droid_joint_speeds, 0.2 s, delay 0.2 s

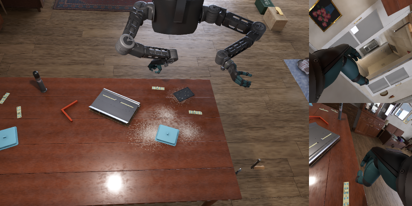R joints 85 23 -117 125 92 -100 -131, 261 -143 174, 10 -8 -99, -53 -85 1, 7, tips 17 31 106, 18 63 108, 6 43 74, -10 40 66. L joints 83 67 -95 125 -9 -86 8, 578 391 445, 42 91 0, -91 42 0, 75, tips 15 -2 125, 21 -92 126, 4 -92 125, -12 -92 122. Torso joints 502. Base. Camera 1467 -306 1419, -59 10 -80, 6 100 8

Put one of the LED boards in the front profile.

[-0.07, -0.20, -0.12, 0.02, -0.18, -0.04, -0.40, 0.93, 0.000, 0.000, 0.000, 0.000, 0.000, 0.000, 0.000, 0.000, 0.000, 0.000, 0.000, 0.000, 0.00, 0.00, 0.00, 0.00, 0.00, 0.00, 0.00, 0.22, 0.000, 0.000, 0.000, 0.000, 0.000, 0.000, 0.000, 0.000, 0.000, 0.000, 0.000, 0.000, 0.001, 0.000, 0.000, 0.00]
